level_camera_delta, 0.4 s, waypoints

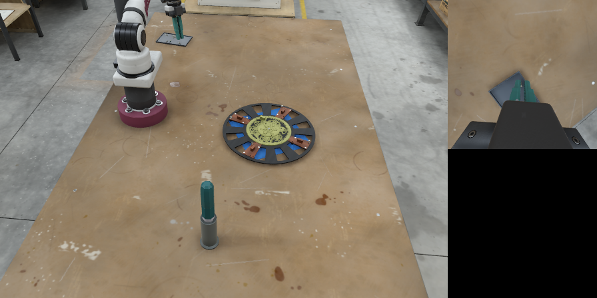R -197 759 1533, 11 98 -17, -82 -1 -57, 7. Camera 1563, 0 69 72, 100 0 0

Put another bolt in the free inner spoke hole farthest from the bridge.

R490527516502504500501
